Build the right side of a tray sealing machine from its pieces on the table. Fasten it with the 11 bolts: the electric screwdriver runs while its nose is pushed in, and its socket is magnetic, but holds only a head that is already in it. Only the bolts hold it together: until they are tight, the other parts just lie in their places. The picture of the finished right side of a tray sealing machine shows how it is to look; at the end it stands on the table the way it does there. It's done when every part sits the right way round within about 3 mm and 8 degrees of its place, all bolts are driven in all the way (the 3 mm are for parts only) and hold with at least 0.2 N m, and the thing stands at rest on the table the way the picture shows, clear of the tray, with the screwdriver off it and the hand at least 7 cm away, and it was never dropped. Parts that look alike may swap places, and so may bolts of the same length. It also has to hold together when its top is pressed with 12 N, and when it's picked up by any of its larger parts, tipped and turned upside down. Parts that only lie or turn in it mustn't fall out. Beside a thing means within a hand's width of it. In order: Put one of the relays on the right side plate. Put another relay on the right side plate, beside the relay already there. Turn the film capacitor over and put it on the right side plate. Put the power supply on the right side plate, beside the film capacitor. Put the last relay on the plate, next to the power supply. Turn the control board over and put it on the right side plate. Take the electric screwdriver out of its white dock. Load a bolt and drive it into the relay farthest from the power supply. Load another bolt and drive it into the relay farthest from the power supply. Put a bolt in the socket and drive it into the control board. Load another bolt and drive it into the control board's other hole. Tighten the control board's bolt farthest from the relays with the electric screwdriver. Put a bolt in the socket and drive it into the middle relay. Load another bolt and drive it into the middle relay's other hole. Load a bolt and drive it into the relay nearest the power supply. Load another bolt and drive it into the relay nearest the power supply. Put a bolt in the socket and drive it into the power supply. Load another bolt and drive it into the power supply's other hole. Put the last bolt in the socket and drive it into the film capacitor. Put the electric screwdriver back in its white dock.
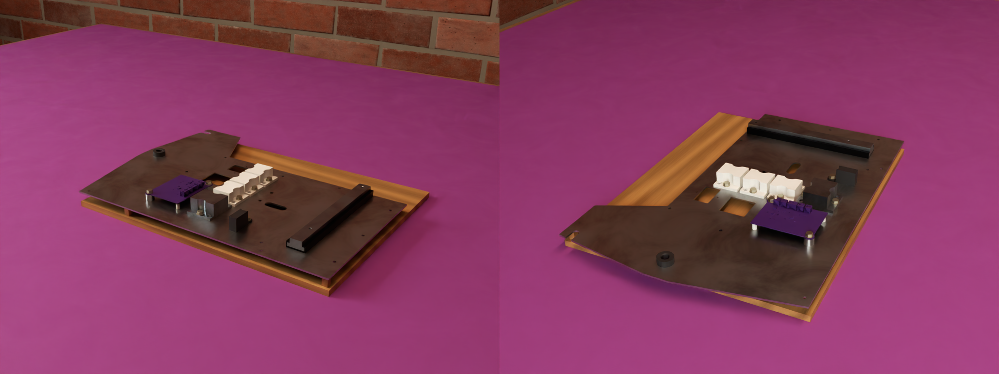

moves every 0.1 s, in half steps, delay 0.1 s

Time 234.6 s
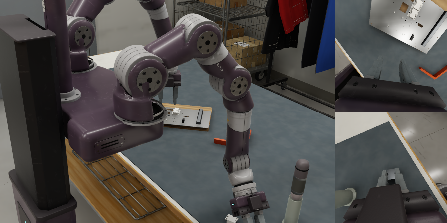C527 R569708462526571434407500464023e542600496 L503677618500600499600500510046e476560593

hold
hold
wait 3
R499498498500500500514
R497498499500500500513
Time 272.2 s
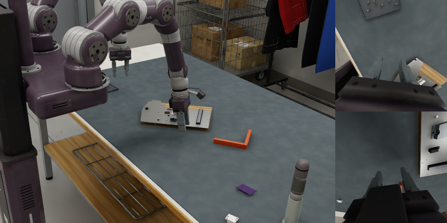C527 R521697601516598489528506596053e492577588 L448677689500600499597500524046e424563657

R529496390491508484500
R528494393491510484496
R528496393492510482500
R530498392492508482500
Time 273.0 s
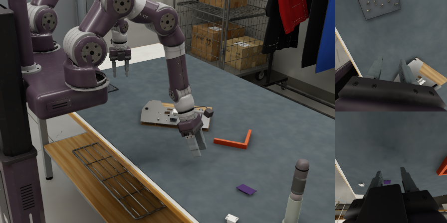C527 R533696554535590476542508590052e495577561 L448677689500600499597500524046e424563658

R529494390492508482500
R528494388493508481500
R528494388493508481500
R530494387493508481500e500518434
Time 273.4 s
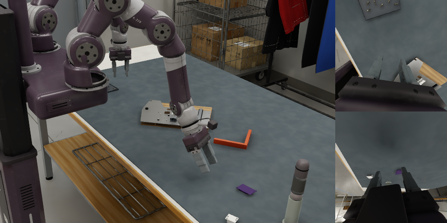C527 R540696531544584470548506588057e494580546 L448677689500600499597500524046e424563658

R531494389493508481500
R530494394493508481503e511518438
R529496396494508483500
R528500399494506483497
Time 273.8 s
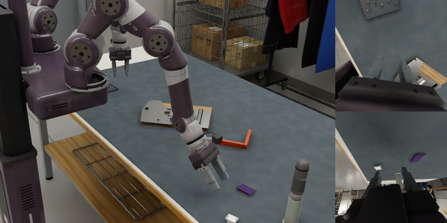C527 R546695507553577464553503585060e494584531 L448677689500600499597500524046e424563657

R523506412495506485500
R516514429498504490500
R510516449497502495500
R507512468
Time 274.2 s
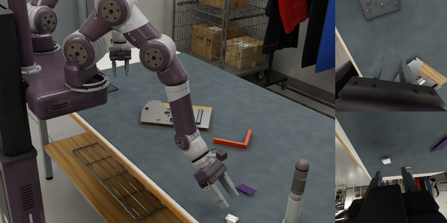C527 R551698489557572461556500583056e494592518 L448677689500600499597500524046e424563657

R504506485
hold
hold
R499496498
hold
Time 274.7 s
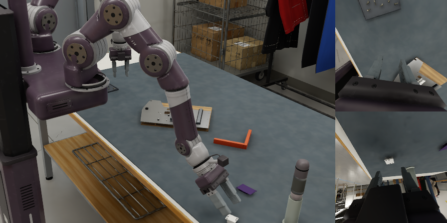C527 R552699487558571460556500583056e494594517 L448677689500600499597500524046e424563657

hold
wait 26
R500504500500500500493
R499514498
R501522497499500498493
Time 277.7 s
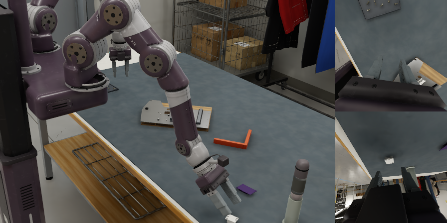C527 R552700487558571460556501583049e494594517 L448677689500600499597500524046e424563657

R503524497
R503522497502500499493
R502518495
R502514495500500500500
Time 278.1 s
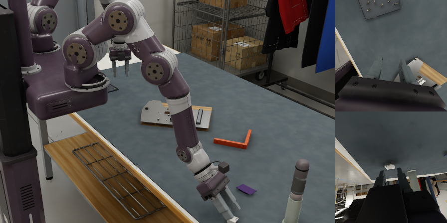C527 R553705486558571460556500583035e495600516 L449677689500600499597500524046e424563657

R505510496
R502508499
hold
hold
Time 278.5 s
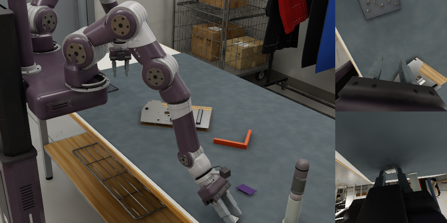C527 R554708485558571460557500582035e496603516 L449677689500600499597500524046e424563657

R499496498500500500493
hold
R498498501500500500493
hold
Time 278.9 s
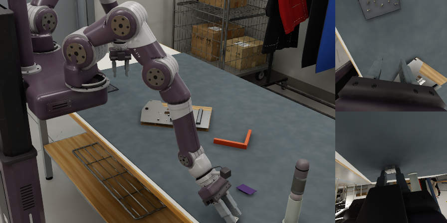C527 R554708485558571460557500582028e496603516 L448677689500600499597500524046e424563657

R498498501500500500493
R497498499
hold
R497498499500500500504
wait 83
R498492501
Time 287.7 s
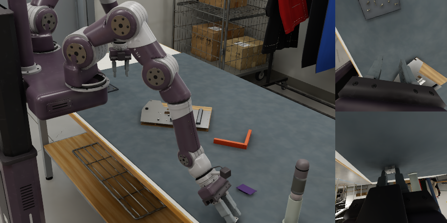C527 R554708485558571460557500582024e496603516 L448677689500600499597500524046e424563657

R497474499
R496454502
R493436508503500501500
R486432522504500505500
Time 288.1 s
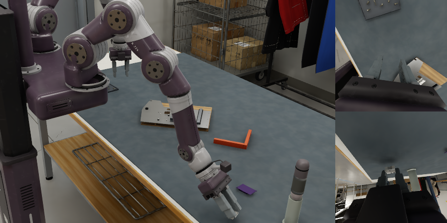C527 R554701486558571460556500583024e495598516 L449677689500600499597500524046e424563657

R474442545509502511500
R463456568515504517500
R452474586519504522500
R447486595522506523500
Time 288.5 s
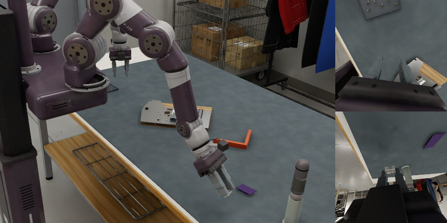C527 R547690497550579466558499582024e493582521 L448677689500600499597500524046e424563657

R447490599522506525500
R446490604521504528500
R446488602521504528500
R446488602523504527500 L499496498499496498500
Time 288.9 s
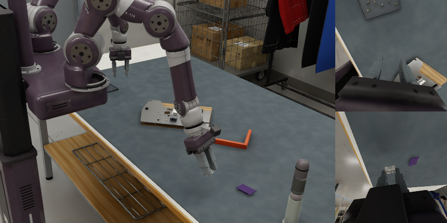C527 R534687522531593478562497578024e496568534 L448677689500600499597500524046e424563657

R444486603525504526500 L500492491497490497500
R442486604528504527500 L503484483493480494500
R440486605530504528500 L507476472488466492500
R440486605533506529500 L510468465483454492505
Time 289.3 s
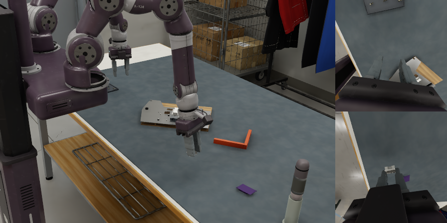C527 R522684545512599496565495576024e500559544 L450674686504600495592499539046e423560656

R440488605536504530500 L512466459481448491500
R441488606540504530500 L513466457476446491497
R441486606545504532500 L513464457474446492500
R442482608548504533500 L512464455473446495500
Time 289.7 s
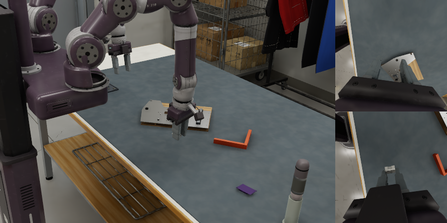C527 R510681568490597523569490571024e506557551 L453667677514597483569503572048e420554654

R444480607552504531500 L512464455472446497500
R445478605554504532500 L515464456471448498500
R449476600557506533500 L515462456467448500500
R451474595559504532500 L513462457466448502500
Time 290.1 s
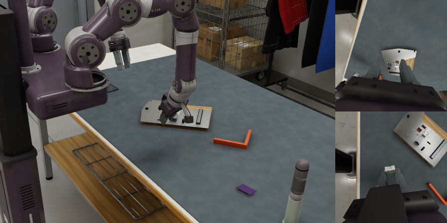C527 R499678588472580553574483565024e507561554 L456660668523593472540517590048e418550652

R451474595558504531500 L513462457466450502505
R451474595556504531500 L513460457465452505503
R452474592557504533500 L513462457463454506500
R452472588556504531500 L512468455466458507500
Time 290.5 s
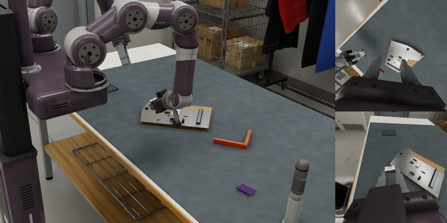C527 R489672609458544579580477555024e510576559 L459652659533586460504541591051e416546650

R454470583554504530500 L515476456470464507500
R459472574548504528500 L519486454476474505500
R467476562542502525500 L523500454484484503500
R477482546533502520500 L527514454490492502500
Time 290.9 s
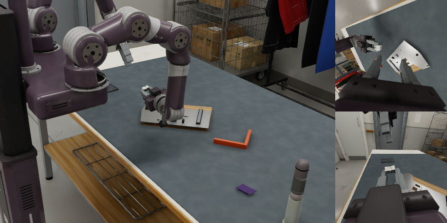C527 R480667627454503589586477545024e506594572 L463648650540579453481557580051e416544648

R485488529522502514500 L530522455
R490494516512502508500 L531524457499500498500
L529522458
R497498499503500501500 L525520462
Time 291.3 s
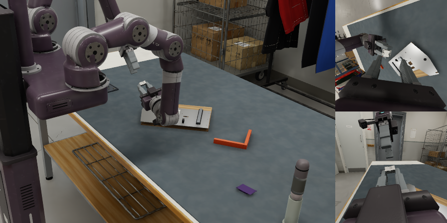C527 R477665633455487588588478541024e500604578 L471653640540578451478560577051e423548644

R499498498 L520516471
L511510482
L505502491
hold
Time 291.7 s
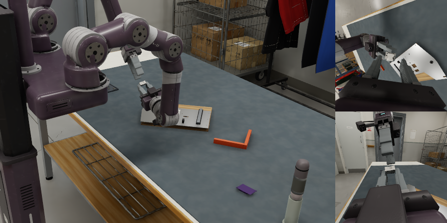C527 R477665633455486588588478542024e500604578 L474656635540578452478560577051e426550643

hold
L497500499
hold
hold
hold
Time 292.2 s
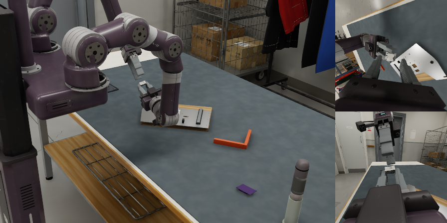C527 R477665633455486588588478542024e500604578 L474656635540578452479560577051e426550643

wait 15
L499498498500500500493
L500506491
L501514484500500500493
L503516483
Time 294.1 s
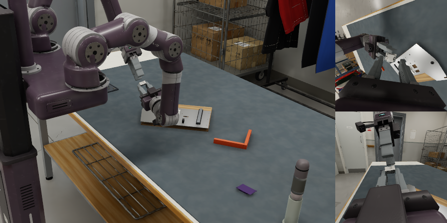C527 R477665633455486588588478542024e500604578 L474657634540578451479560577036e426550642

L505514487500498500493
L506514489
L507512490
L504506494
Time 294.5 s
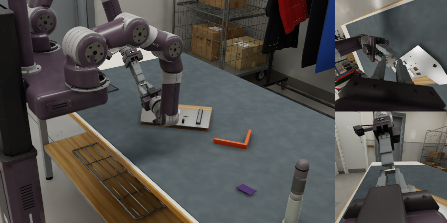C527 R477665633455486588588478541024e500604578 L476661632541578452478560577030e428553642

hold
hold
L497498499502500499493
hold
L499498498500500500493
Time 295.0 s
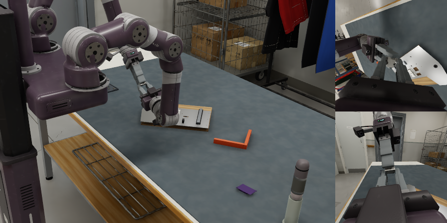C527 R477665633455486588588478542024e500604578 L476662631541578452478559577022e429554641

hold
L499498498499500498493
hold
L499498498500500500500
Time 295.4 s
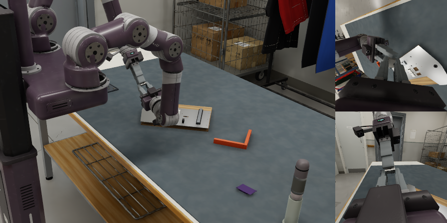C527 R477665633455486588588478542024e500604578 L476662631541578452478559577019e429554641

L499498498500500500504
hold
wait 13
R497498499500500500514
R497498499500500500511
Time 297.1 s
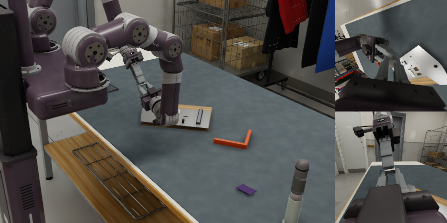C527 R477665633455486588588478541024e500604578 L476662631541578452478559577019e429554641

hold
hold
R499498498
R507500486
R515502471
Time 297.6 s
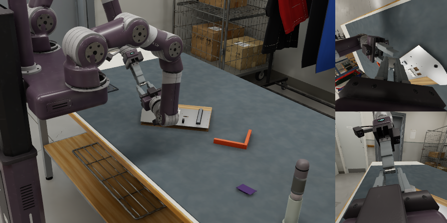C527 R477665633455486588588478542035e500604578 L476662631541577452478560577019e429554641

R521504460
R523504454
R527504453495502498500
R530506455486504493500 L497498499
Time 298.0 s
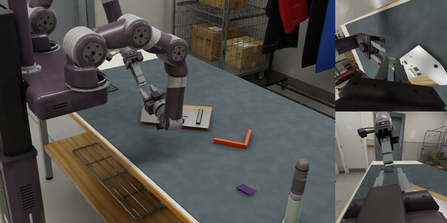C527 R481666625455486588588479541035e505605571 L476661631541577452478560577019e429554641

R530508464476508487500 L494490505
R531510472467512482500 L488480512501500502500
R533510476460516481500 L497492517502492510500
R535510475460518479500 L513514518503482521500
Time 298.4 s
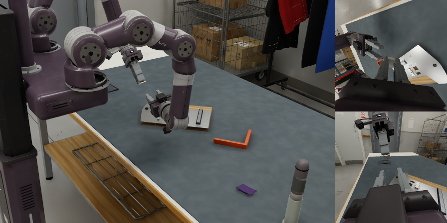C527 R488668617461505592589478539035e510597562 L475659633541578452478559577019e427552642

R538510474460520479500 L533536518504472529500
R542510472462522480500 L546554519505464535500
R539510471464522479500 L553560520508460536500
R538510472463524477500 L555560519511458534500
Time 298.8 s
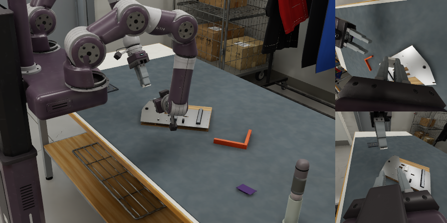C527 R497670611479536591591474532035e510581558 L481667637531587461451550572019e436556641

R537506470465526476500 L552560518515456533500
R536504468467526476500 L550560519517454532500
R538504467467526476500 L550560519518454529500
R538504467469528475500 L551558520519454527500
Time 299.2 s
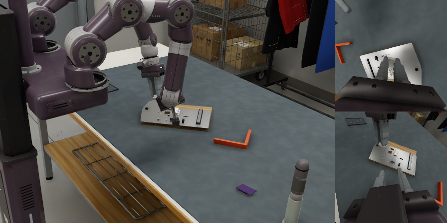C527 R507672603507562578591464521035e504567559 L495683642514597479417523551019e454570637

R538502467470530472500 L550556519519456522500
R540502466471530471500 L546552519518460520500
R540502468475530470500 L541546517516468515500
R538500467475532470500 L536540512512478508500
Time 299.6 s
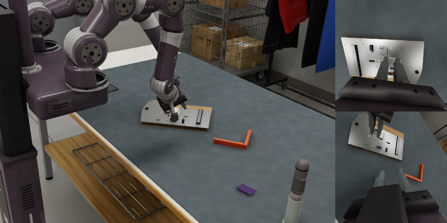C527 R515673597532572562587451512035e499563562 L504693645502600493404503527019e460584634

R536500464472528482500 L530530508508490503500
R534502460471524500500 L520520504
R533504461473520519500 L509510500
R527504463475518531500 L502502499
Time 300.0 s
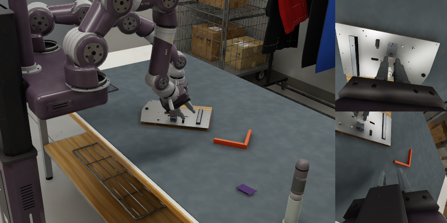C527 R524675588550579537583445505035e495559566 L511701647497600499402498517019e462599632

R524504465475516538500
R522502466476516539500 L498498501500498500500
R522500466476516539500
R521500468477516541500
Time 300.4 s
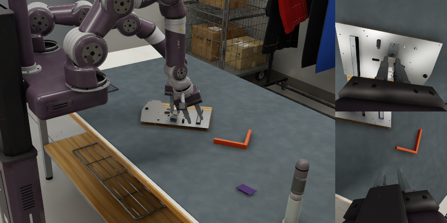C527 R530676580528594516596471502035e499554562 L512701647498600499401498516019e462600632

R518500472482512537500
R518498472486512531500
R515498480489510520500
R512496483494508511500
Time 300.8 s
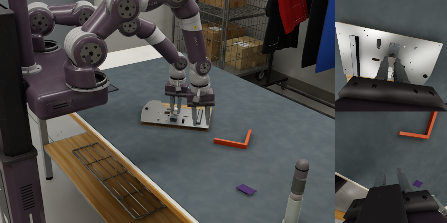C527 R534676575506600503600494496035e503556560 L512701648498600499401498516019e462599632

R507496490
R501498497498502501500
hold
hold
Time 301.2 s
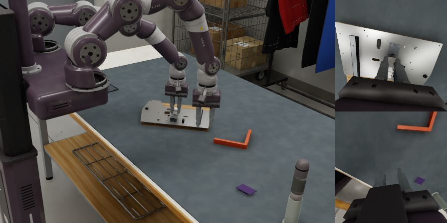C527 R536676572500600500600500492035e505558559 L512701647498600499401498516019e462599632

hold
hold
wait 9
L494502501501502497500
L492508502502502495500
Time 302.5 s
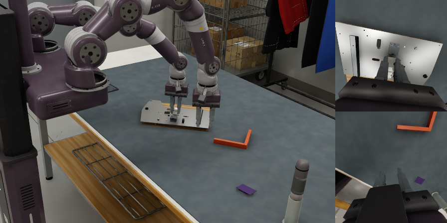C527 R536676572501600500600499492035e505558559 L512701648498600499401498517019e462599632

L492512502
L494514501
L496508500499500498500
hold
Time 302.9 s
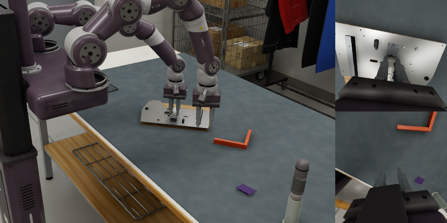C527 R536676572500600500600500492035e505558559 L511705648500600500401500517019e461600632

hold
hold
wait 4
L501500502
hold
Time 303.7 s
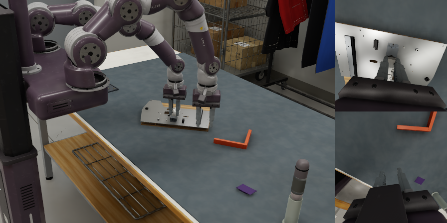C527 R536676572500600500600500492035e505558559 L511705648500600499401500517019e461600632

hold
L498498501
hold
hold
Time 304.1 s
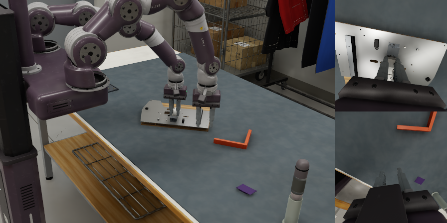C527 R536676572501600500600499492035e505558559 L511705648500600499401500517019e461601632

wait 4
L497498499501500502500
hold
L496502500
L496504500
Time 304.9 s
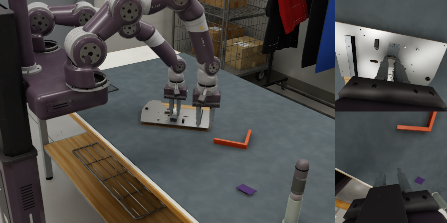C527 R536676572501600500600499492035e505558559 L511705648499600500401499517019e461602632

L496504500
L497502499
hold
hold
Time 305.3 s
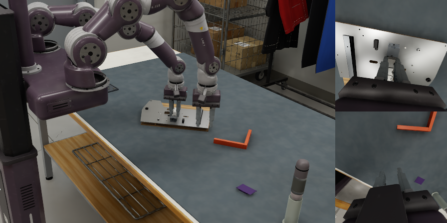C527 R536676572501600500600499492035e505558559 L511706648500600500401500517019e461603632

L497500499500498500500
hold
hold
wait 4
L497500499500500500514
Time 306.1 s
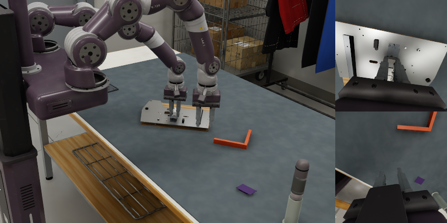C527 R536676572501600500600499492035e505558559 L511706648499600500401499516019e461603632

L496500500500500500505
hold
hold
hold
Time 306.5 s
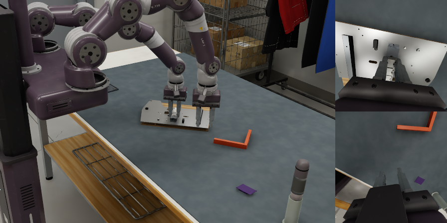C527 R536676572501600500600499492035e505558559 L511706648499600500401499516024e461603632

L498488501
L500476500499500498514
L497464499
L497458499500500500511
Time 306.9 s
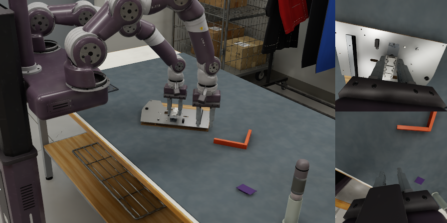C527 R536676572500600500600500492035e505558559 L511702648500600500401500516038e462598632

L498462501
L498472501
L498482501
hold
